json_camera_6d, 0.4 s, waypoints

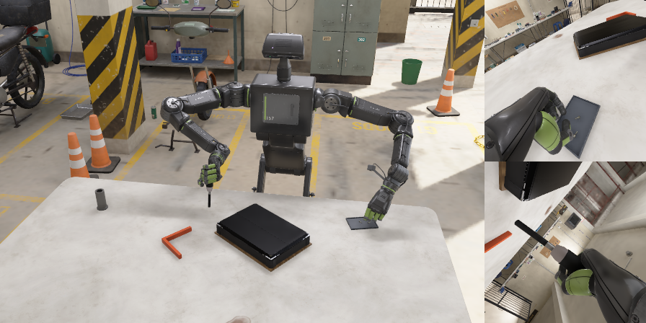R -178 72 1825, -78 28 -56, 63 37 -68, 0, tips 35 62 103, 20 36 69, 5 34 70, -9 31 65, -22 31 60. L 509 232 1922, -24 77 59, 53 -40 75, 2, tips 17 -34 106, 18 -60 108, 6 -44 74, -10 -40 66, -21 -39 59. Base. Camera 1147, -1 -88 -47
{"right": {"position": [-0.178, 0.072, 1.825], "rotation": [-0.013, 0.884, 0.468, 0.627, 0.372, -0.685], "gripper": 0.000, "thumb": [0.035, 0.062, 0.103], "index": [0.020, 0.036, 0.069], "middle": [0.005, 0.034, 0.070], "ring": [-0.009, 0.031, 0.065], "little": [-0.022, 0.031, 0.060]}, "left": {"position": [0.509, 0.232, 1.922], "rotation": [-0.815, -0.491, 0.308, 0.526, -0.404, 0.748], "gripper": 0.002, "thumb": [0.017, -0.034, 0.106], "index": [0.018, -0.060, 0.108], "middle": [0.006, -0.044, 0.074], "ring": [-0.010, -0.040, 0.066], "little": [-0.021, -0.039, 0.059]}, "base": [0.000, 0.000, 0.000]}

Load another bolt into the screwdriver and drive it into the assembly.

{"right": {"position": [-0.182, 0.070, 1.828], "rotation": [-0.006, 0.885, 0.465, 0.628, 0.365, -0.687], "gripper": 0.000, "thumb": [0.035, 0.065, 0.102], "index": [0.020, 0.044, 0.058], "middle": [0.005, 0.046, 0.058], "ring": [-0.009, 0.042, 0.049], "little": [-0.020, 0.040, 0.050]}, "left": {"position": [0.505, 0.228, 1.923], "rotation": [-0.816, -0.487, 0.312, 0.526, -0.402, 0.749], "gripper": 0.002, "thumb": [0.017, -0.034, 0.106], "index": [0.018, -0.059, 0.108], "middle": [0.006, -0.044, 0.074], "ring": [-0.010, -0.040, 0.066], "little": [-0.021, -0.039, 0.059]}, "base": [-0.001, -0.001, -0.001]}
